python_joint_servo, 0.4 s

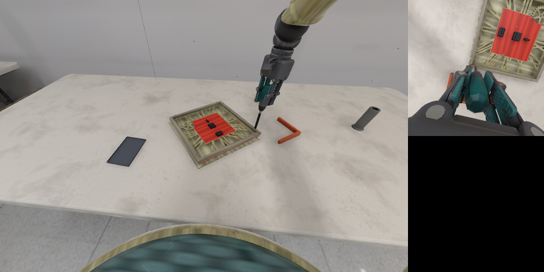R joints 162 -3 3 108 6 -56 57, 665 -166 955, -4 5 -100, 83 55 0, 27. Torso joints 407. Base. Head 6 44. Camera 132 9 1259, 71 8 -70, 11 -99 0
arm.servo_j([2.829, -0.046, 0.049, 1.882, 0.099, -0.984, 0.989])
arm.gripper.move(0.027)
torso.move(0.407)
base.move(0.000, 0.000, 0.000)
head.move(0.109, 0.775)

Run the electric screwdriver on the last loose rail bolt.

arm.servo_j([2.827, -0.047, 0.049, 1.884, 0.100, -0.981, 0.990])
arm.gripper.move(0.001)
